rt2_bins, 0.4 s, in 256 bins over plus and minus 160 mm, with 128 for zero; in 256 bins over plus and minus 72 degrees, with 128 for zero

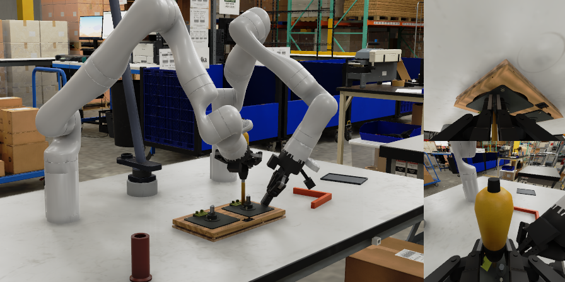R 395 51 919, -44 76 -48, 86 50 1, 30. L 441 110 813, -35 -36 -87, 70 -71 1, 4. Camera 1469 -1156 1275, -69 70 -18, 71 71 1

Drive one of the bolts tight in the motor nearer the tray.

0 127 128 127 128 128 128 255 128 128 128 128 128 128 238
